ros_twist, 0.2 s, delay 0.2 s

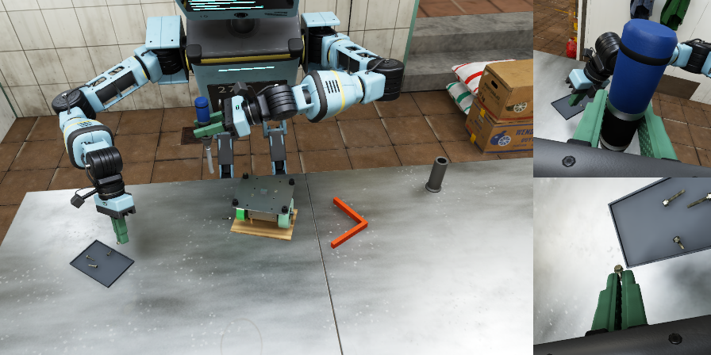R 632 -356 82, 42 6 -91, -60 -73 -32, 3. L 512 -126 331, 3 -97 -25, -100 -3 0, 31. Base. Camera 1383 -7 948, -74 3 -67, 7 100 -3

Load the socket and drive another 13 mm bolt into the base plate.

right_twist: {linear: {x: -0.057, y: 0.084, z: 0.027}, angular: {x: -0.06, y: -0.47, z: 0.57}}
right_gripper: {position: 0.000}
left_twist: {linear: {x: 0.000, y: 0.000, z: 0.000}, angular: {x: 0.00, y: 0.00, z: 0.00}}
left_gripper: {position: 0.000}
cmd_vel: {linear: {x: 0.000, y: 0.000}, angular: {z: 0.00}}
